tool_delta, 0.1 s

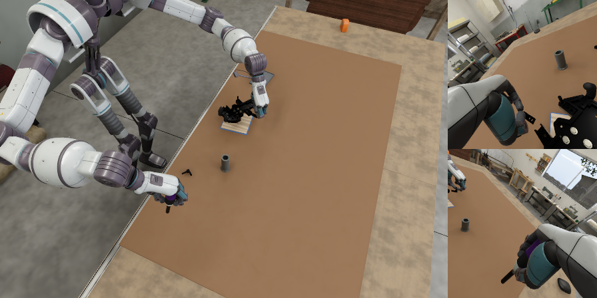R -187 941 486, 1 100 0, 100 -1 1, 25, tips 22 37 152, 33 82 154, 9 83 153. L 165 1154 1067, 1 100 -1, -33 1 94, 0, tips 24 -48 133, 27 -71 135, 9 -56 79. Base. Camera 2033, 0 80 59, 100 0 0

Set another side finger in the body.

R500500499500500500485t501522493i498489497m499487495 L500502501502501499500t501497498i501504498m500500500 B500500500
